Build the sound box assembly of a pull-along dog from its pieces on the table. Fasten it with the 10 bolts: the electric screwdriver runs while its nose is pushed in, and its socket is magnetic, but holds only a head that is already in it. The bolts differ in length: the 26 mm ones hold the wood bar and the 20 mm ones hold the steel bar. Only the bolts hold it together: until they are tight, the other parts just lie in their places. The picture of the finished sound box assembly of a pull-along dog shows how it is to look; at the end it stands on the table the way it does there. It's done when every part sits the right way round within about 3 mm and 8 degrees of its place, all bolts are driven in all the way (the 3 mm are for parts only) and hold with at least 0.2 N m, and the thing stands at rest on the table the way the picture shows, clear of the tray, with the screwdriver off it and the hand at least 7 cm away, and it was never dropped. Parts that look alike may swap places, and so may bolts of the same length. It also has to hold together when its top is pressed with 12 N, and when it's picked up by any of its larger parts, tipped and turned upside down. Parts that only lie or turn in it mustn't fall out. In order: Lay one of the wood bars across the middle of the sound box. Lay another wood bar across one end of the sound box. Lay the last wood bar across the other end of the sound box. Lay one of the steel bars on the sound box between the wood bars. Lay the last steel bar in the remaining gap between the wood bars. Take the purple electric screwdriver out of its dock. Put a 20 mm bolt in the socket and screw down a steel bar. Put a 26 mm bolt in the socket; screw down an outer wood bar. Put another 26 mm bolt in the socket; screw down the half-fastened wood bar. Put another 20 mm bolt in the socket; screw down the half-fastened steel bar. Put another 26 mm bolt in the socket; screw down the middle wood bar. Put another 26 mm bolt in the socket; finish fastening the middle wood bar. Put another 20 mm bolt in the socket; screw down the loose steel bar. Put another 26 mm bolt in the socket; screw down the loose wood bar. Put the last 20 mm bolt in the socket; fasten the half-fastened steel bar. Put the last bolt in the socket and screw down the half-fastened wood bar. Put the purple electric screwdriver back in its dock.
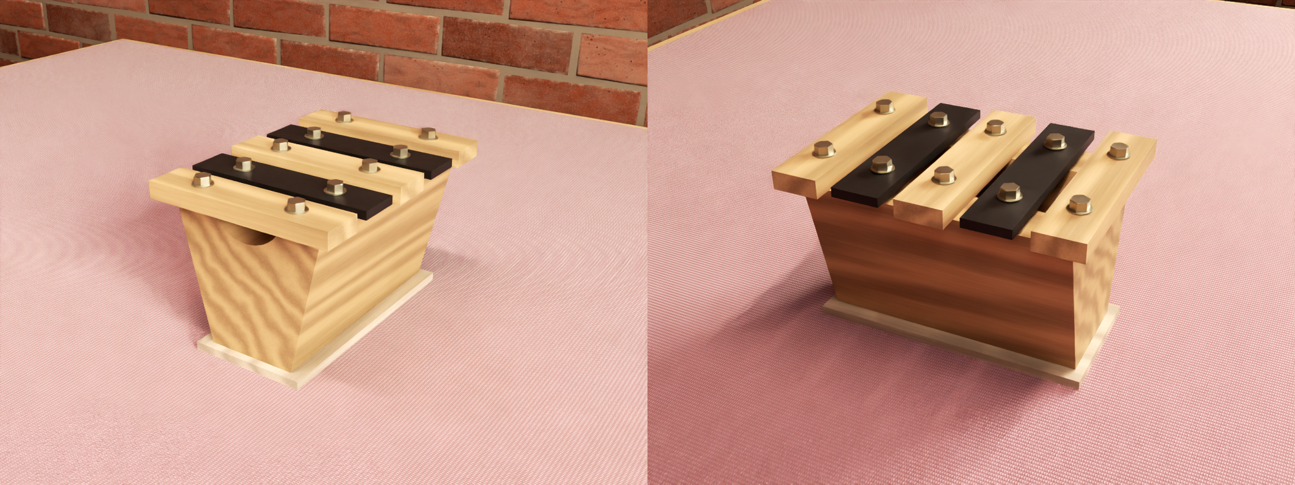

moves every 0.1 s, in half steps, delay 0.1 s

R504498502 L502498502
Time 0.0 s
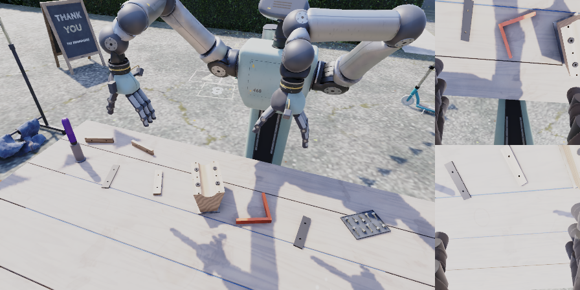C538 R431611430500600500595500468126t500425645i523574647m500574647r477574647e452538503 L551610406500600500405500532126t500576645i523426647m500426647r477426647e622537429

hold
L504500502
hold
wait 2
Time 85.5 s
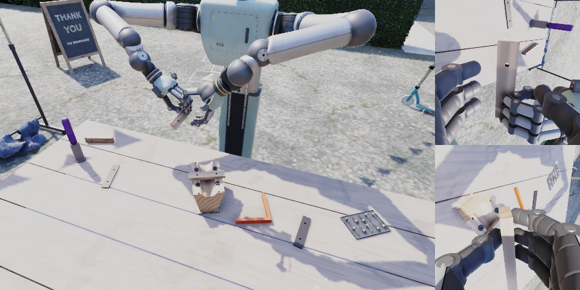C538 R472624463567570478567429478006t500488644i523511646m500511646r477511646e383557543 L479613441433570523433429523057t500538645i523464647m500464647r477464647e601543445

Rr500482491
hold
Ri500484492
hold
R502498502t500528485
hold
Ri500484493
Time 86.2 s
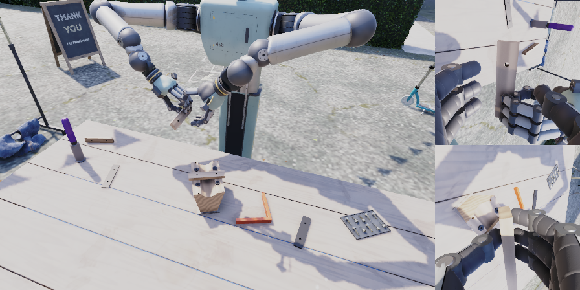C538 R472624463567570477567429477006t500488644i523511646m500511646r477511646e383557543 L479613441433570523433429523057t500538645i523464647m500464647r477464647e601543445

hold
hold
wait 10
L500502506
L497508512
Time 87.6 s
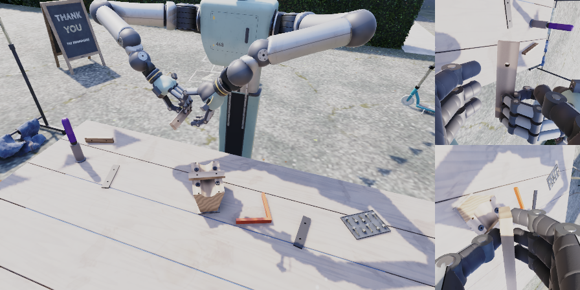C538 R472624463567570477567429477006t500487645i523511646m500511646r477511646e383557543 L479613441433570523433429523057t500538645i523464647m500464647r477464647e601543445

L495514520502500502500
L493522528502500504500
L491526530502498506500
L487526529502498506500
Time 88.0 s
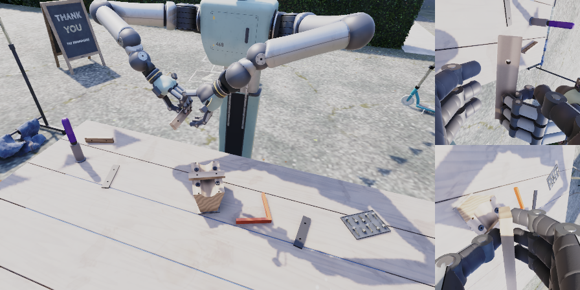C538 R472624463567570477567429477006t500487644i523511646m500511646r477511646e383557543 L478616445432569524434428522057t500538645i523464647m500464647r477464647e600546444

L483524525502500504500
L481522519502500502500
L483518513
L488512507
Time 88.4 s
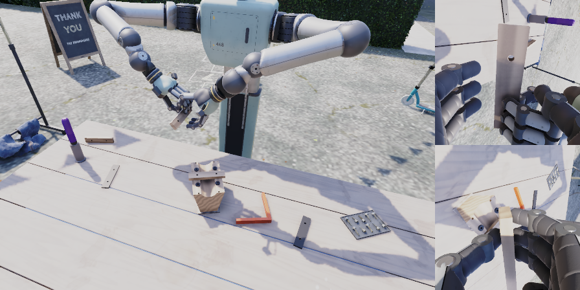C538 R472624463567570477567429477006t500487645i523511646m500511646r477511646e383557543 L474622450430567524436426520057t500538645i523464647m500464647r477464647e597550443

L492506504
L498502504
L500500504
hold
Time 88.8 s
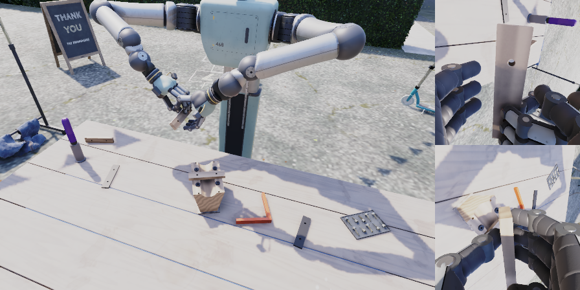C538 R472624463567570477567429477006t500487645i523511646m500511646r477511646e383557543 L472624451430567524436426520057t500538645i523464647m500464647r477464647e595552442

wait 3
Rt500528485
hold
hold
Lt500498500i500502500m500502500r500502500
Lt500494500i500506500m500506500r500506500
Lt500491500i500509500m500509500r500509500
Lt500489500i500511500m500511500r500511500
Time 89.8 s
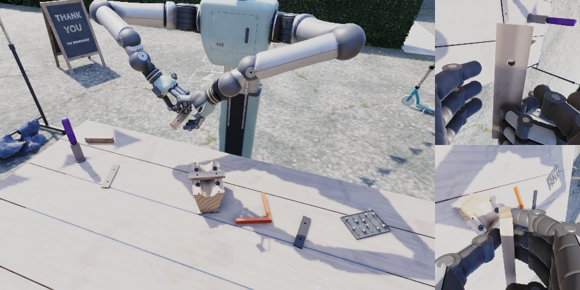C538 R472624463567570477567429477006t500487645i523511646m500511646r477511646e383557543 L471624451430567524436426520054t500537645i523465647m500465647r477465647e595552442

Lt500488500i500512500m500512500r500512500
Lt500487500i500511500m500511500r500511500
Lt500494498i500503499m500503499r500503499
Lt500484494i500508497m500508497r500508497
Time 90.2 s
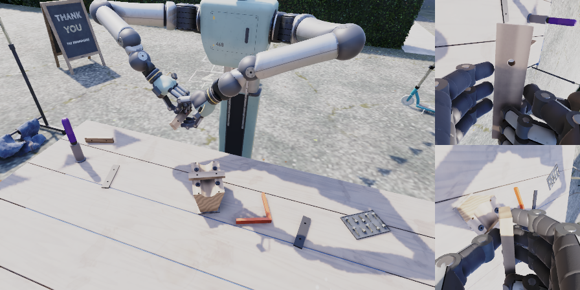C538 R472624463567570477567429477006t500487645i523511646m500511646r477511646e383557543 L471624451430567524436426520029t500525645i523478647m500478647r477478647e595552442

Lt500475489i500513495m500513495r500514495
Rm500482491 Lt500471486i500516494m500516494r500516494
Lt500470485i500517494m500517494r500517494
Lt500470485i500518494m500518494r500518494
Lt500470485
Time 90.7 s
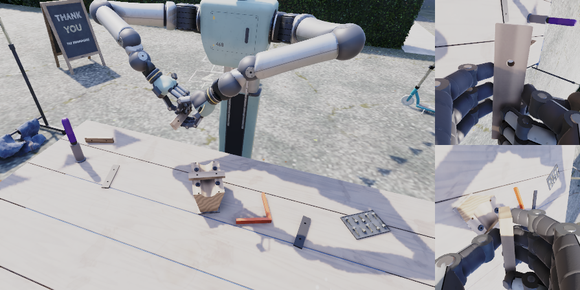C538 R472624463567570478567429478006t500487645i523511646m500511646r477511646e383557543 L471624451430567524436426520024t500522644i523480646m500480646r477480646e595552442

hold
hold
hold
Li500517494
Lm500517494
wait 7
Rr500482491
hold
hold
hold
hold
hold
Rt500527485
hold
hold
hold
Rt500517492i500490496m500489495r500489495
Rt500503499i500498499m500498499r500498499
Rt500499500i500501500m500501500r500501500
hold
Rt500499500i500501500
Rm500501500r500500499
Rt500496500i500504500m500504500r500504500 Lr500518493
Rt500491500i500508500m500509500r500509500
Rt500488499i500511500m500511500r500512500
